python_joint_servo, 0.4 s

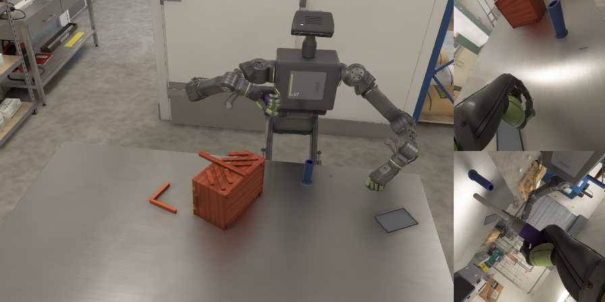R joints 76 62 -47 107 -48 60 54, 470 -141 1170, 74 63 -24, -68 71 -20, 0, tips 35 61 104, 19 35 71, 5 34 71, -9 31 66, -22 38 54. L joints 34 48 -24 89 81 -82 -48, 483 290 819, -3 3 -100, -42 91 4, 0, tips 18 -41 105, 19 -53 107, 7 -45 63, -10 -43 56, -22 -42 51. Torso joints 367. Base. Camera 1958 -255 2090, -80 -4 -60, -7 100 1
right.servo_j([1.334, 1.078, -0.819, 1.870, -0.834, 1.045, 0.951])
right.gripper.move(0.000)
right.move_thumb(0.035, 0.061, 0.104)
right.move_index(0.019, 0.035, 0.071)
right.move_middle(0.005, 0.034, 0.071)
right.move_ring(-0.009, 0.031, 0.066)
right.move_little(-0.022, 0.038, 0.054)
left.servo_j([0.598, 0.830, -0.414, 1.556, 1.417, -1.438, -0.830])
left.gripper.move(0.000)
left.move_thumb(0.018, -0.041, 0.105)
left.move_index(0.019, -0.053, 0.107)
left.move_middle(0.007, -0.045, 0.063)
left.move_ring(-0.010, -0.043, 0.056)
left.move_little(-0.022, -0.042, 0.051)
torso.move(0.367)
base.move(0.000, 0.000, 0.000)

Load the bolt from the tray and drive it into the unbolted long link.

right.servo_j([1.338, 1.077, -0.820, 1.869, -0.835, 1.049, 0.956])
right.move_thumb(0.034, 0.063, 0.103)
right.move_index(0.021, 0.046, 0.056)
right.move_middle(0.006, 0.042, 0.058)
right.move_ring(-0.010, 0.042, 0.050)
right.move_little(-0.021, 0.038, 0.054)
left.servo_j([0.712, 0.765, -0.516, 1.386, 1.531, -1.679, -1.258])
left.move_thumb(0.018, -0.045, 0.103)
left.move_index(0.020, -0.048, 0.105)
left.move_ring(-0.011, -0.043, 0.055)
left.move_little(-0.021, -0.041, 0.051)
